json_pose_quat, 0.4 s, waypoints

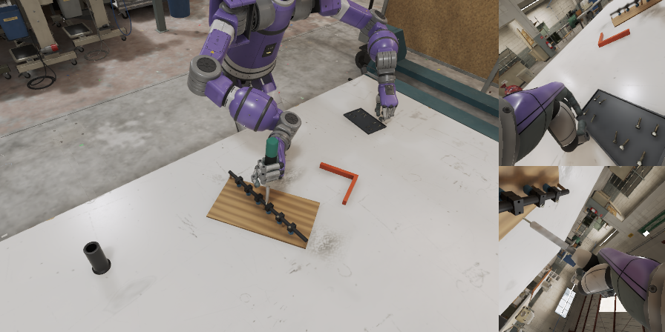R 621 -465 956, -1 -100 -1, 100 -1 -3, 0, tips 35 64 103, 20 37 69, 5 36 68, -9 33 62. L 476 240 784, 2 -1 -100, -89 45 -2, 3, tips 17 -34 107, 18 -61 108, 6 -43 74, -10 -40 66. Base. Camera 1149 -800 1596, -61 39 -69, 53 85 1
{"right": {"position": [0.621, -0.465, 0.956], "rotation": [0.485, 0.498, 0.509, -0.508], "gripper": 0.000, "thumb": [0.035, 0.064, 0.103], "index": [0.020, 0.037, 0.069], "middle": [0.005, 0.036, 0.068], "ring": [-0.009, 0.033, 0.062]}, "left": {"position": [0.476, 0.240, 0.784], "rotation": [0.007, -0.525, 0.851, -0.010], "gripper": 0.003, "thumb": [0.017, -0.034, 0.107], "index": [0.018, -0.061, 0.108], "middle": [0.006, -0.043, 0.074], "ring": [-0.010, -0.040, 0.066]}, "base": [0.000, 0.000, 0.000]}

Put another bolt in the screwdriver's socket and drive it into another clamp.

{"right": {"position": [0.621, -0.464, 0.954], "rotation": [0.484, 0.500, 0.511, -0.504], "thumb": [0.034, 0.064, 0.102], "index": [0.022, 0.046, 0.057], "middle": [0.005, 0.043, 0.057], "ring": [-0.010, 0.043, 0.054]}, "left": {"position": [0.477, 0.240, 0.785]}, "base": [0.000, -0.001, 0.001]}
